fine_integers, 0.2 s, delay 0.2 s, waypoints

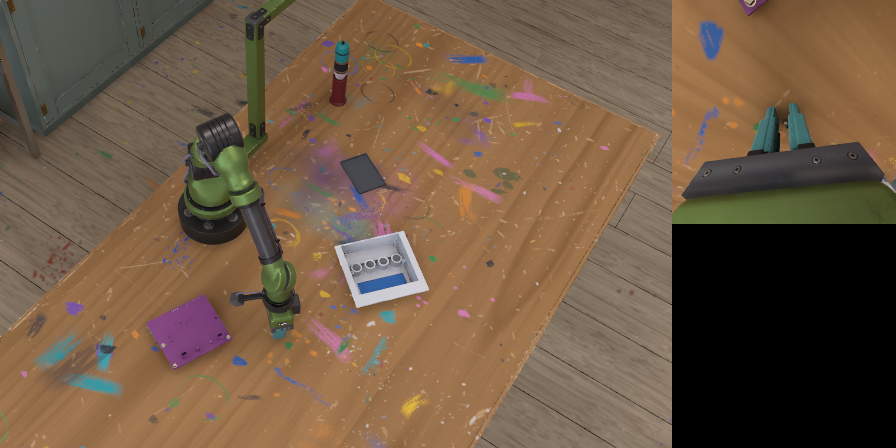R 315 -165 13, 0 0 -100, -74 68 0, 18. Camera 841 -889 1657, -29 51 -81, 83 56 6
31532,-16475,1297,12640,-28725,-28,1758

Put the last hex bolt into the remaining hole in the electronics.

31572,-16431,1343,12515,-28783,-17,658
